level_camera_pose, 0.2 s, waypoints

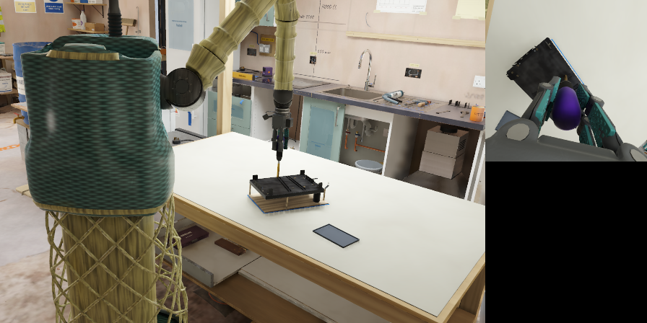R 188 565 1797, 1 100 1, 53 -1 85, 32. Base. Camera 800, 1 34 94, 100 -4 0
R547641699501600501553499585032 B500500500

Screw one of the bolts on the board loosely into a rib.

R548641700501600501553499585000 B500500499
